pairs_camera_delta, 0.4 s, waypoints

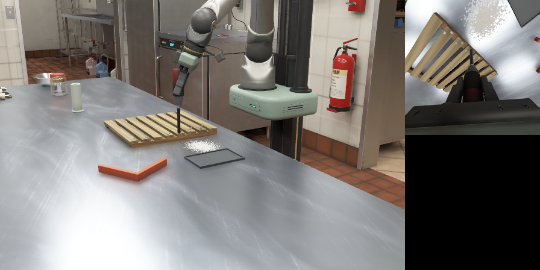R -74 -143 1420, -35 88 33, -17 29 -94, 35. Base. Camera 455, 0 -95 -30

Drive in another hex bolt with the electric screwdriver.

position x=-3 y=+2 z=-17 rotation rx=+6.0 ry=+0.3 rz=-1.0 grip=-10 | base forward=+0 left=+0 turn_left=+0.0
